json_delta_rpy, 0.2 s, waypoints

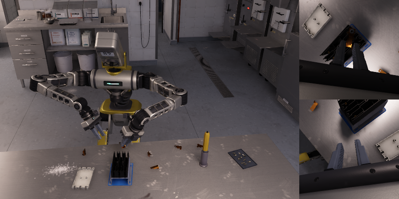R 423 -15 926, 19 52 -83, 95 -32 2, 26. L 489 129 932, -7 -47 -88, -60 73 -34, 17. Base. Camera 1653 369 1864, -87 -8 -49, -9 100 0

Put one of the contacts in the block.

{"right": {"position": {"x": -8.7, "y": -49.2, "z": -22.6}, "rotation": {"roll": -14.0, "pitch": 5.1, "yaw": 0.3}}, "left": {"position": {"x": 10.5, "y": -6.9, "z": -10.9}, "rotation": {"roll": 5.0, "pitch": -10.7, "yaw": -13.7}, "grip": 0.09}}
